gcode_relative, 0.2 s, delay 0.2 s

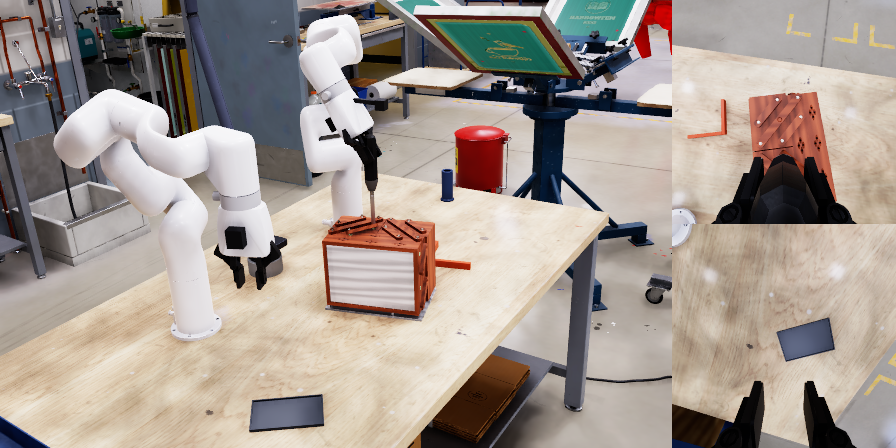R 400 -451 290, 0 0 -100, 92 40 0, 34. L 360 31 399, 49 8 -87, 16 -99 0, 34. Camera 1299 -1315 907, -57 73 -39, 80 59 -7

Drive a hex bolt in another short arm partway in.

T2 G91 G1 X0.9 Y-0.2 Z1.0 A0.0 B0.0 C0.0 S0.0
